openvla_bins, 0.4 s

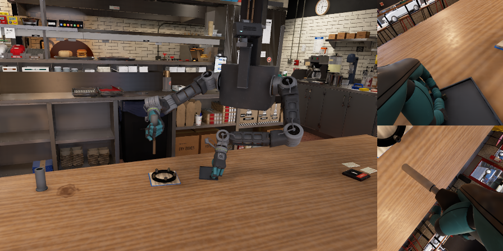R -189 44 1217, -49 47 -74, 84 49 -23, 0, tips 37 65 103, 20 36 71, 6 37 70, -9 33 65. L 122 269 1389, -24 95 19, -1 -20 98, 0, tips 18 -39 105, 19 -55 107, 7 -45 63, -10 -43 56. Base. Camera 623, 3 -96 -27

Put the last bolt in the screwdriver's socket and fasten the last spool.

128 128 128 128 128 128 0 128 128 127 129 128 129 128 128 128 128 128 128 128 128 128 128 128 128 0 128 127 128 128 128 128 128 128 128 128 128 128 128 128 128
